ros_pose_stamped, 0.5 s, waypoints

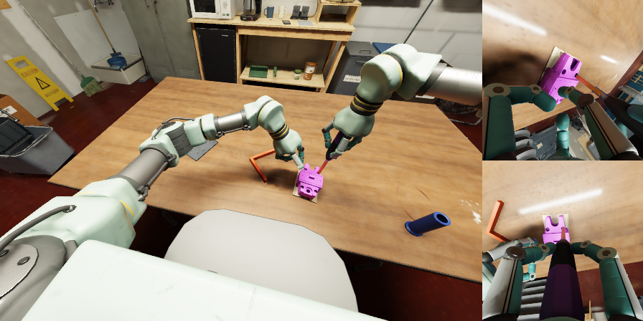R 510 -199 180, 1 2 -100, -70 -72 -2, 26, tips 0 -20 144, 17 12 144, -19 12 144. L 505 -114 97, 0 -61 -80, 76 -52 39, 9, tips 0 0 147, 17 -9 108, -16 -9 108. Base. Camera 101 15 559, 61 14 -78, 22 -98 0
right_pose: {position: {x: 0.5101, y: -0.1994, z: 0.1796}, orientation: {x: -0.926, y: 0.376, z: -0.002, w: 0.009}}
right_gripper: {position: 0.0262}
right_thumb: {thumb_x: 0.0000, thumb_y: -0.0201, thumb_z: 0.1439}
right_index: {index_x: 0.0173, index_y: 0.0116, index_z: 0.1442}
right_middle: {middle_x: -0.0189, middle_y: 0.0122, middle_z: 0.1443}
left_pose: {position: {x: 0.5050, y: -0.1140, z: 0.0970}, orientation: {x: 0.860, y: 0.397, z: -0.135, w: 0.290}}
left_gripper: {position: 0.0093}
left_thumb: {thumb_x: 0.0000, thumb_y: -0.0004, thumb_z: 0.1468}
left_index: {index_x: 0.0166, index_y: -0.0094, index_z: 0.1084}
left_middle: {middle_x: -0.0161, middle_y: -0.0092, middle_z: 0.1085}
base: {forward: 0.0000, left: 0.0000, turn_left: 0.000}

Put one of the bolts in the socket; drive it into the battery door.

right_pose: {position: {x: 0.5119, y: -0.1985, z: 0.1789}, orientation: {x: -0.926, y: 0.376, z: -0.002, w: 0.010}}
right_gripper: {position: 0.0113}
right_thumb: {thumb_x: -0.0020, thumb_y: -0.0040, thumb_z: 0.1349}
right_index: {index_x: -0.0117, index_y: 0.0018, index_z: 0.1262}
right_middle: {middle_x: 0.0151, middle_y: -0.0048, middle_z: 0.1193}
left_pose: {position: {x: 0.5049, y: -0.1140, z: 0.0970}, orientation: {x: 0.861, y: 0.397, z: -0.135, w: 0.290}}
left_gripper: {position: 0.0089}
left_index: {index_x: 0.0167, index_y: -0.0097, index_z: 0.1081}
left_middle: {middle_x: -0.0161, middle_y: -0.0093, middle_z: 0.1084}
base: {forward: 0.0000, left: 0.0005, turn_left: 0.000}
